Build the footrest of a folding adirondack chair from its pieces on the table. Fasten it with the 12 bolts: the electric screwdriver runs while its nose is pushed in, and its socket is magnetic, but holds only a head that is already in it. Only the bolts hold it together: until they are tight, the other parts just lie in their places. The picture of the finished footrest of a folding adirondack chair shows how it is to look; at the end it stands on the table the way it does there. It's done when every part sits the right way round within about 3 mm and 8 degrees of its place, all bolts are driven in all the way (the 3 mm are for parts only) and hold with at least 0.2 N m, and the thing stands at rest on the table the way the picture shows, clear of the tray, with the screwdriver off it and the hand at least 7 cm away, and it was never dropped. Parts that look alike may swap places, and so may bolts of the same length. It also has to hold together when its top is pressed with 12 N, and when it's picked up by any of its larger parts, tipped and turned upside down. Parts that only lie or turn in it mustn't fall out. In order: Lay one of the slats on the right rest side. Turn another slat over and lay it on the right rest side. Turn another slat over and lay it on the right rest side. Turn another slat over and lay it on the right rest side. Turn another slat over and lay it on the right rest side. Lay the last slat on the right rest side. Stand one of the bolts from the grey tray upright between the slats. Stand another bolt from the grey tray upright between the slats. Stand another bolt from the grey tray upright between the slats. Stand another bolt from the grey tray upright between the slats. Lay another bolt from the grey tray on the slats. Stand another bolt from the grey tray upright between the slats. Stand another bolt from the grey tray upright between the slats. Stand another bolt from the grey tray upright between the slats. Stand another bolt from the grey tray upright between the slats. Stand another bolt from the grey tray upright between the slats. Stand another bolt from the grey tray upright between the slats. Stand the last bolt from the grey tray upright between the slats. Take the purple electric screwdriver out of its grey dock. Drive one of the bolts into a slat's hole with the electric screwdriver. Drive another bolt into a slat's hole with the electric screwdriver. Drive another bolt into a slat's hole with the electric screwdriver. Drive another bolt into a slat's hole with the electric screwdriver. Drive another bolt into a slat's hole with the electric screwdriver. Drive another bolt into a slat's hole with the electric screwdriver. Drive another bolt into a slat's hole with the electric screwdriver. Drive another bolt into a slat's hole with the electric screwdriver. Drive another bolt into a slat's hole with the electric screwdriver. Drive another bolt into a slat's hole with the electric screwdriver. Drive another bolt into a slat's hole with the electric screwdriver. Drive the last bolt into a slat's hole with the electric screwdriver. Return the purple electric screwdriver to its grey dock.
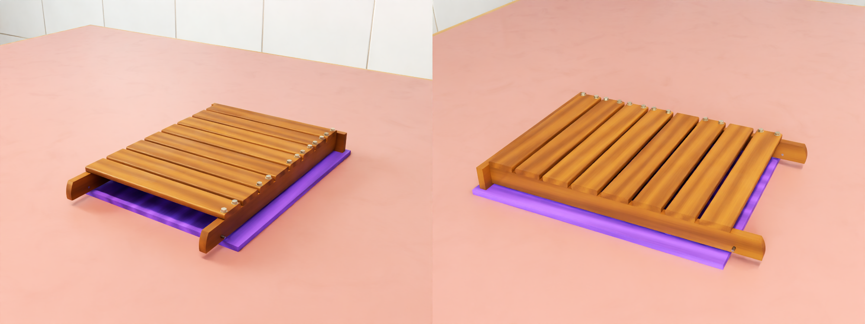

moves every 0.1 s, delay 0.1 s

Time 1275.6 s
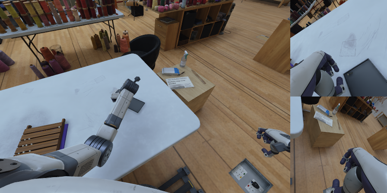C549 R628641297500600500521500598027t516518607i516576607m506544575r490540566l479539559e619601191 L459663376501600499587499451006t517468606i518438608m506457574r490459566l479461560e452628286 E512549

L511501503496500492500t499510501i499490500e503495508
L515502505494500490500t499512501i498488501
L514502506494500489500t500507499i499491499
L511503504495501491500t498510506i499490507
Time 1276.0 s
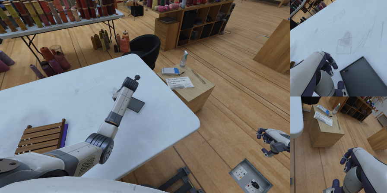C549 R628641297500600500521500598027t516518607i516576607m506544575r490540566l479539559e619601191 L463663377510599494587489452023t516480608i516427608m506457574r490459566l479461560e453627289 E512549

L507505502497501495500t499506504
L504508501499500497500t499507506i500495506
L501510500i500498502
L500509500
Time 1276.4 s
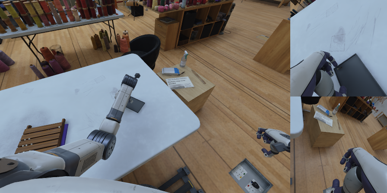C549 R628641297500600500521500598027t516518607i516576607m506544575r490540566l479539559e619601191 L466665378518598489585479452038t515489613i515416615m506457574r490459566l479461560e455625291 E512549

L501507499t500500501
L502505499
L504504498
L506502498
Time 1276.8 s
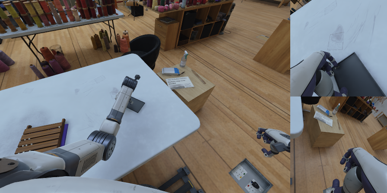C549 R628641297500600500521500598027t516518607i516576607m506544575r490540566l479539559e619601191 L467668378519598490585478452040t515491615i515415616m506457574r490459566l479461560e456626290 E512549

L507501498
L507500498
L507500497
L508500497e500500501
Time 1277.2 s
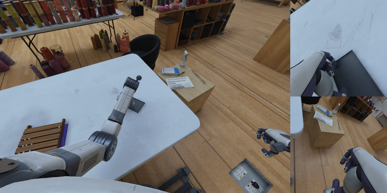C549 R628641297500600500521500598027t516518607i516576607m506544575r490540566l479539559e619601191 L470669377519598490585478452040t515491615i515415616m506457574r490459566l479461560e457626290 E512549

L508499497
L507499498e495500503
L505497498
L500494499
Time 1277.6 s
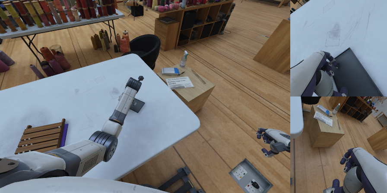C549 R628641297500600500521500598027t516518607i516576607m506544575r490540566l479539559e619601191 L472668376519598490585478452040t515491615i515415616m506457574r490459566l479461560e456626290 E512549

L498492500
L498493500
L499496500
hold
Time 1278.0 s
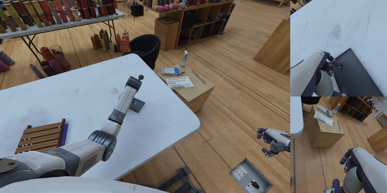C549 R628641297500600500521500598027t516518607i516576607m506544575r490540566l479539559e619601191 L472666376519598490585478452040t515491615i515415616m506457574r490459566l479461560e455626291 E512549

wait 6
Lt500499498i500502497
L499500500500500501500t500496496i500503498
L497499500501500502500t500495500i500505500m500500499r500500499l500500499
L493498500502500504500t500492499i500508499m500500497r500500497l501500497
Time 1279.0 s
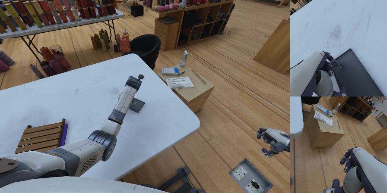C549 R628641297500600500521500598027t516518607i516576607m506544575r490540566l479539559e619601191 L472666375519598490585479452037t515489614i515417614m506457574r490459566l479461560e455626291 E512549

L489497499503500505500t500490499i501510498
L486496499503500506500m500500497r500500497l501499497
L485495499503500507500i501504498m500500497r500500497l500500497
L485495500504500507500t500499499m500500497l500500498
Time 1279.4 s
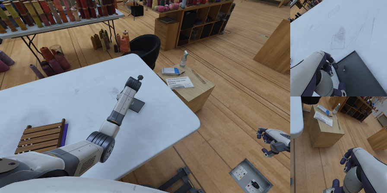C549 R628641297500600500521500598027t516518607i516576607m506544575r490540566l479539559e619601191 L467664375511599493587487452021t515478612i516428612m506457571r490459562l479460556e452627289 E512549

L486497499504500507500t500498498i500502498m500500497r500500497l500500498
L488498499503500506500t502491492i502508493m500500497r500499497l500499498
L491498499502500504500m500500497l500499498
L494498500502500502500t502490494i502509495m500500497r500499497l500499498
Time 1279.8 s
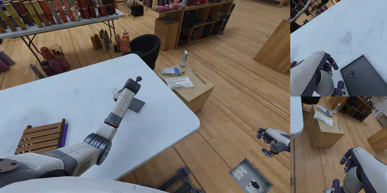C549 R628641297500600500521500598027t516518607i516576607m506544575r490540566l479539559e619601191 L462663375502600498587497451012t516472607i518434607m506457567r490459559l479460553e450628288 E512549

L497499500501500502500m500500497
L499500500i500504500m500499498r500499498l500499499
Lt501497499i500503500l500499499
Lt500496500i500504500m500499499r499499499
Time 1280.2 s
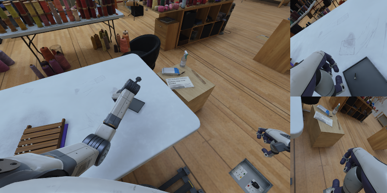C549 R628641297500600500521500598027t516518607i516576607m506544575r490540566l479539559e619601191 L460663375500600499587499451001t518464603i519441604m506456563r490458557l479459552e449628287 E512549

Lt499504503i499497503m500500502r500500502l500500501
Lm500501508r500502507l501502506
hold
Lt500502501m500500506l500501504
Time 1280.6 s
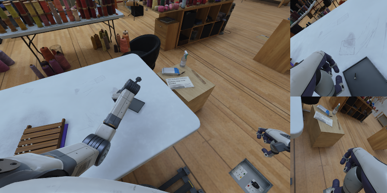C549 R628641297500600500521500598027t516518607i516576607m506544575r490540566l479539559e619601191 L460663375500600499587499451003t517466605i518440607m506456566r490459559l479459553e449628287 E512549

Lm500500505r500500502
Lm500500502r500500502l500500502
Lm500500502r500500502l500500502
Lr500500502l500501502
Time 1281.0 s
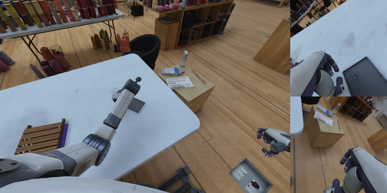C549 R628641297500600500521500598027t516518607i516576607m506544575r490540566l479539559e619601191 L460663375500600499587499451005t517468606i518438607m506457574r490460565l479461559e449628287 E512549

hold
Lr500500501
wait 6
L502502502500496500500
L505506505501491501500t500501500i500499500
L510510508501485501500
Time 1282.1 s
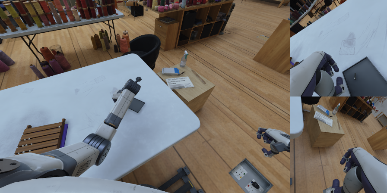C549 R628641297500600500521500598027t516518607i516576607m506544575r490540566l479539559e619601191 L461663376500600499589499454005t517468606i518438607m506457574r490460566l479461559e450628288 E512549

L513512510501482502500
L513511510500483502500
L510510508500486502500e514483521
L506510506501490501500
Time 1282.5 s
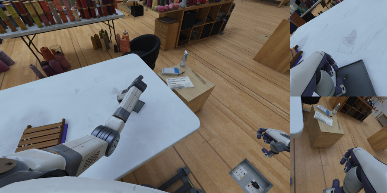C549 R628641297500600500521500598027t516518607i516576607m506544575r490540566l479539559e619601191 L466668380498600500597502477007t517469606i518437607m506457574r490460566l479461559e460621296 E512549

L502511503e500492510
L501511501500498500500
L499510501
L501508501
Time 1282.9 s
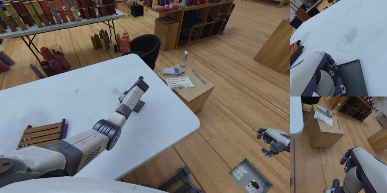C549 R628641297500600500521500598027t516518607i516576607m506544575r490540566l479539559e619601191 L466672380497600500598503482007t517469606i518437607m506457574r490460566l479461559e460619299 E512549

L500505500t500496500i500504500
L500503499t500498499i500502499
L500504499t501496498i501504498m500500497r500500497l500499498
Lt501495498i501505498l501500497
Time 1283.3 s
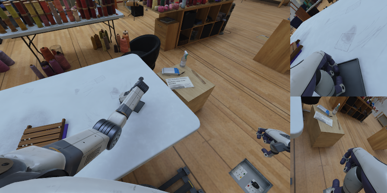C549 R628641297500600500521500598027t516518607i516576607m506544575r490540566l479539559e619601191 L466674381497600500598503482003t517466606i518440607m506457574r490460566l479461559e460619299 E512549

L500504500m500500497r500500497l501499497
L500503500t500497499m500500497r500500497l501499498
Lt500498500i500502500m500500497r500500497l500500498
Lt500498500i500502500m500500497r500500497l500500498
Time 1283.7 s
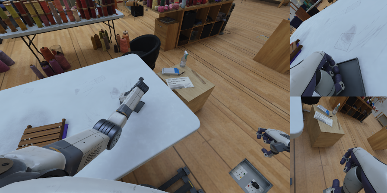C549 R628641297500600500521500598027t516518607i516576607m506544575r490540566l479539559e619601191 L466674381497600500598503482000t518461604i519444605m506457569r490460561l479460555e461619299 E512549

Lt500498500m500500497r500500497l500500498
L500500500t500497500i500502501m500500497l500499498
L500497500m500500497r500499497l500499498
L500494500i500503500l500499498
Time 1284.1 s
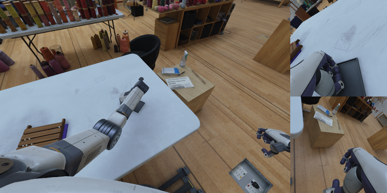C549 R628641297500600500521500598027t516518607i516576607m506544575r490540566l479539559e619601191 L466674381497600500598503482000t518459604i519445606m507457565r490459558l479459553e460619299 E512549

L499492500t501496499i501504499m500499498
L499492500i501504498r500499499l500499499
L500494499i501504498m500499499
L500497500t500495498i500505498m500499499r499498499
